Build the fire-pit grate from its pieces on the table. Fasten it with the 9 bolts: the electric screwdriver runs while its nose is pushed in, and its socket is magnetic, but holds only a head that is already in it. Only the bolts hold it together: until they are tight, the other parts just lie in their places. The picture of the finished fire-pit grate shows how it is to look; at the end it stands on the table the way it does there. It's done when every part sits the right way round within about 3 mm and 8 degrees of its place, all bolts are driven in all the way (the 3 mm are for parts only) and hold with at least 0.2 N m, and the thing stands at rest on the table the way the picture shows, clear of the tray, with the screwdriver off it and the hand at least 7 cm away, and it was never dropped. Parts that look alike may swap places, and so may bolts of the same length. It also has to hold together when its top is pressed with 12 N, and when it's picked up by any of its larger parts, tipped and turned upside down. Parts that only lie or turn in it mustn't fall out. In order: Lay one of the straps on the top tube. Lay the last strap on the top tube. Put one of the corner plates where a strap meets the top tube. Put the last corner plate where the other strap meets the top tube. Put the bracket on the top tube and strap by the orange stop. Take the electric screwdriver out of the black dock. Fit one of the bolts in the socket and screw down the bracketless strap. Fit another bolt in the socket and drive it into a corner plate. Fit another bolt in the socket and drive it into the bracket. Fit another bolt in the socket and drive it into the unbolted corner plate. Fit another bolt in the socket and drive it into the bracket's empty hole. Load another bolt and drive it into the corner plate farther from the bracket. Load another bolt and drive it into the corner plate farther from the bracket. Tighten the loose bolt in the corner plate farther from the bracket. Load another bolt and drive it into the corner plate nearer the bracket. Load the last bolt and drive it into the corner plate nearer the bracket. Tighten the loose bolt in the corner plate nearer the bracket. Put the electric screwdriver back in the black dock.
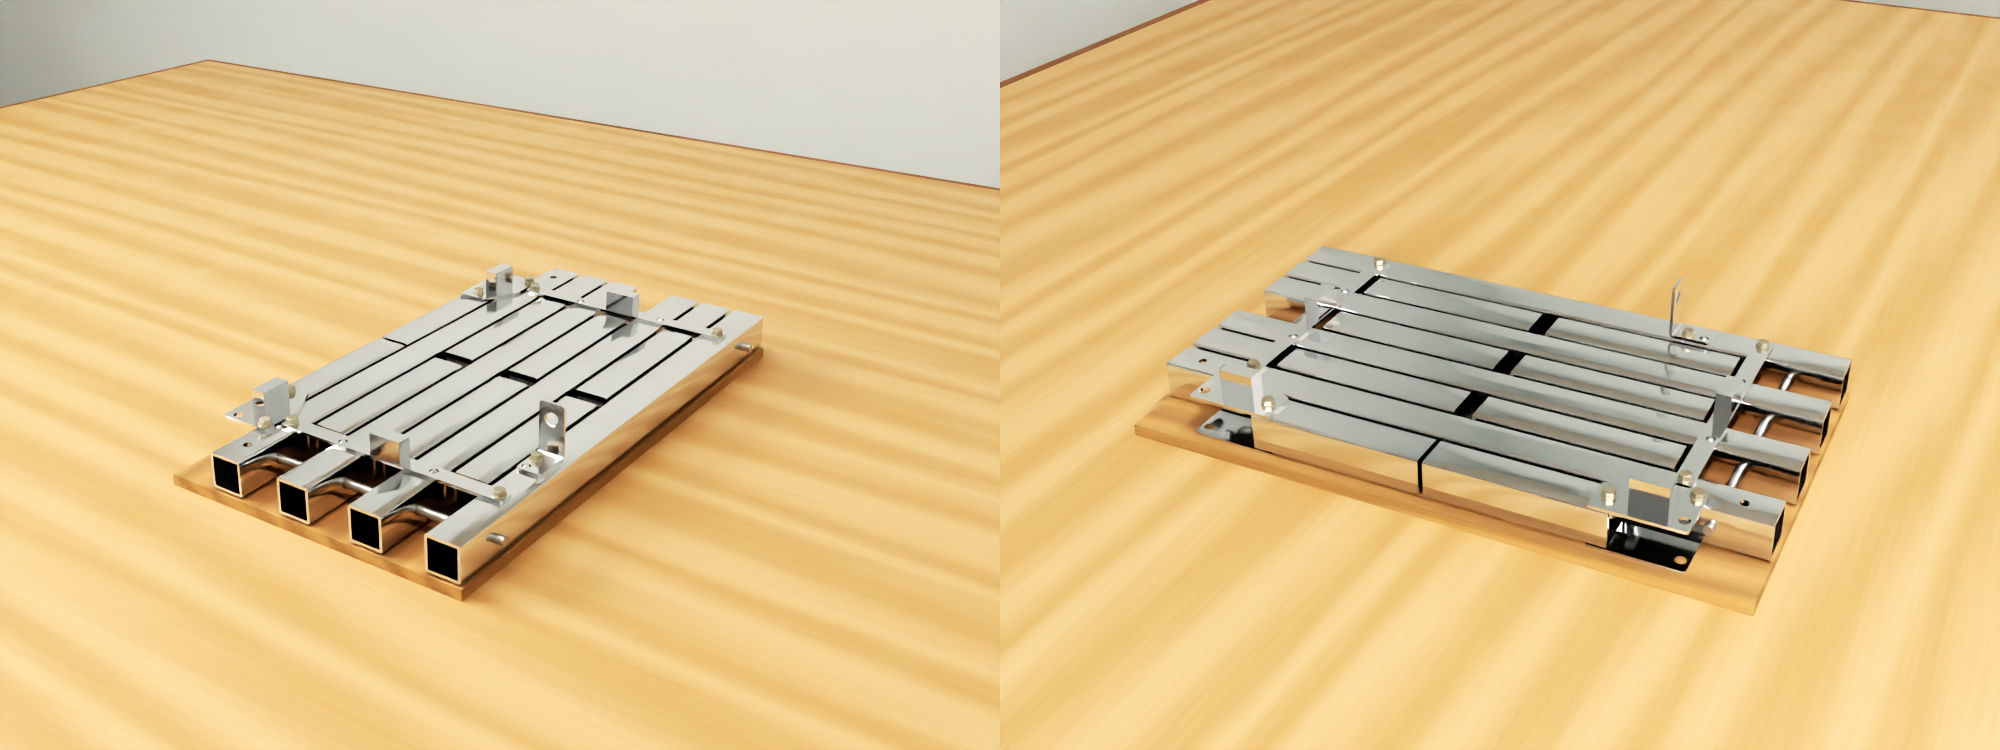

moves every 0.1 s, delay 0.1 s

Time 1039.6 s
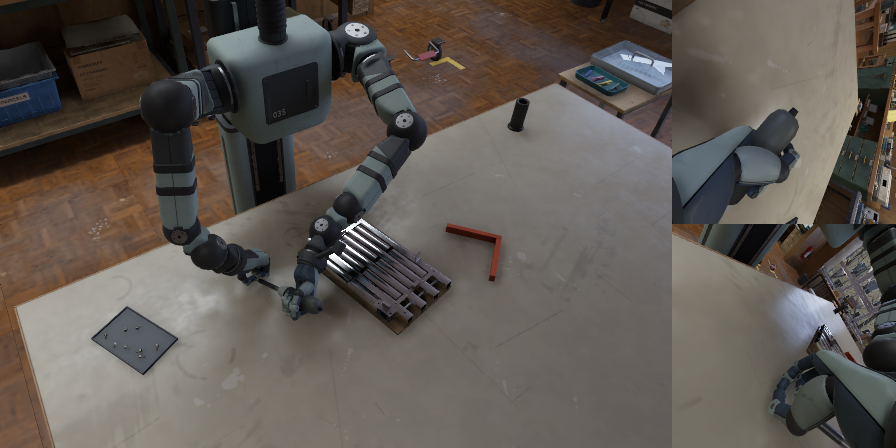C545 R461739437505600495567500574000t515533591i517544591m506537554r491536548e435628442 L480721402437480425479411541000t530447587i516472562m505472561r493476557e545680497

hold
Lr500489485
hold
hold
hold
hold
Lt497490494
Li501491484
hold
hold
hold
hold
Lr499489485
hold
Li502491484
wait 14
Lt499490493
hold
Lr499489486
Lt498490494
Li502491484
hold
hold
hold
hold
hold
hold
hold
hold
L499501503
L497504505
L495505507
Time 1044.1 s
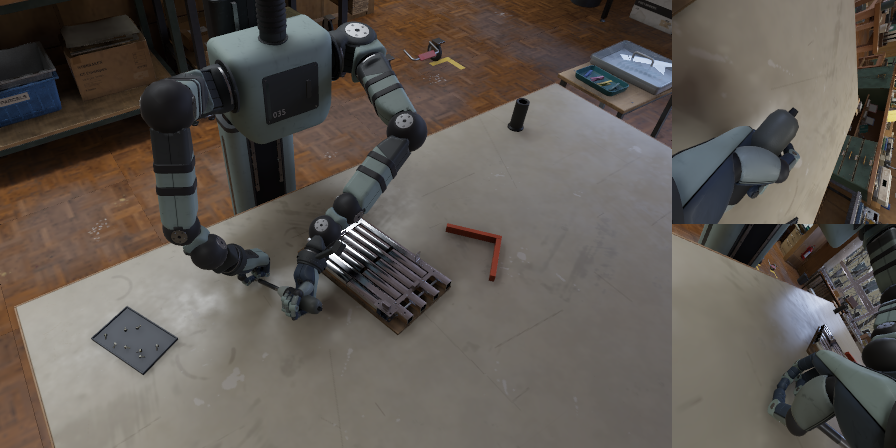C545 R461739437505600495567500574000t515533591i517544591m506537554r491536548e435628442 L479722403437480425479411541000t531447587i516472562m505472561r493476557e545680497

L495503506
L495501505
L496501505
L496501505
